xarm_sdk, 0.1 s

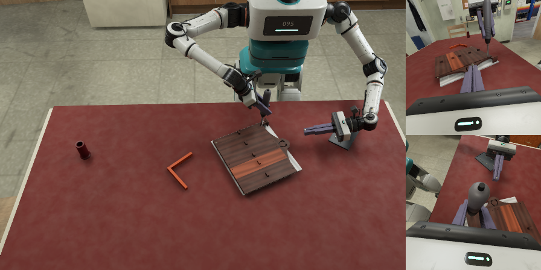R 423 -91 145, -4 64 -77, 100 6 0, 31. L 505 80 84, 0 -97 -24, -100 0 0, 2. Base. Camera 1405 -359 1235, -61 -1 -79, 0 100 -2
right.set_servo_cartesian([423.5, -91.3, 145.4, -179.7, -39.9, 93.5])
right.set_gripper_position(206)
left.set_servo_cartesian([505.2, 80.4, 84.2, -179.9, -76.2, -90.0])
left.set_gripper_position(14)
base.move(0.0, 0.0, 0.0)

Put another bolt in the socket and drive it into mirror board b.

right.set_servo_cartesian([424.5, -91.3, 151.4, -179.7, -39.9, 94.0])
right.set_gripper_position(2)
left.set_gripper_position(26)
